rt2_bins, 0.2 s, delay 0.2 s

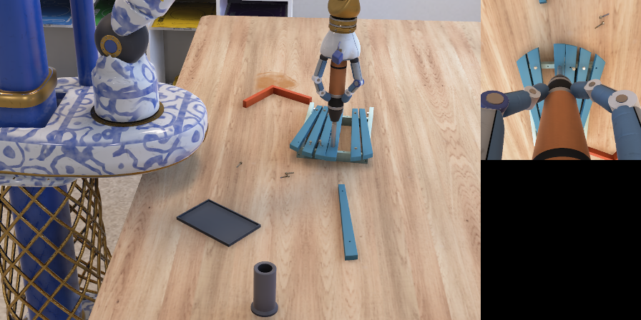R 515 90 168, -3 -5 -100, -80 60 -1, 29, tips 0 -24 146, 21 9 145, -17 12 144. Base. Camera 420 -1568 903, -6 87 -48, 100 7 0

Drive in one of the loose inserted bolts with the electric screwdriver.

0 130 135 134 116 133 128 230 128 128 128 128 128 128 128 128 128 128 128 128
